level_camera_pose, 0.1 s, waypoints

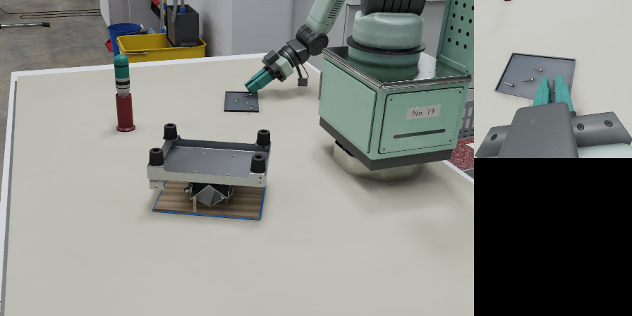R 52 560 1575, -78 57 -27, -33 0 94, 12. Camera 591, 1 45 89, 100 -2 0
R513640644422557473467500594012

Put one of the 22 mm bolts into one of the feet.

R513641644422557474468500595012
